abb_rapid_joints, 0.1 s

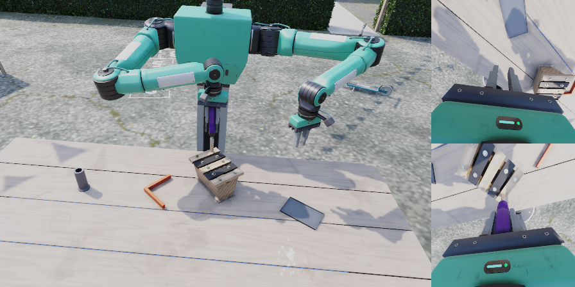R joints 79 15 -83 118 -97 98 106, 405 34 1040, 0 2 -100, -8 -100 -2, 30. L joints 103 71 -112 119 -91 79 -103, 481 373 1012, -1 0 -100, 50 -86 0, 22. Torso joints 705. Base. Camera 1412 95 1659, -81 -4 -59, -7 100 4
T_ROB_R: MoveAbsJ [79.3,15.1,-82.6,117.8,-97.3,97.8,106.2], vmax, fine, tool0;
T_ROB_R: g_MoveTo 29.5;
T_ROB_L: MoveAbsJ [103.2,71.1,-112.4,118.7,-90.9,79.3,-103.0], vmax, fine, tool0;
T_ROB_L: g_MoveTo 22.4;
Set_torso [705.4];
Set_base [0.0,0.0,0.0];

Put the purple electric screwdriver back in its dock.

T_ROB_R: MoveAbsJ [80.4,14.8,-82.1,117.8,-96.0,99.1,107.0], vmax, fine, tool0;
T_ROB_R: g_MoveTo 0.4;
T_ROB_L: MoveAbsJ [103.3,71.2,-112.4,118.9,-91.0,79.3,-102.9], vmax, fine, tool0;
T_ROB_L: g_MoveTo 22.9;
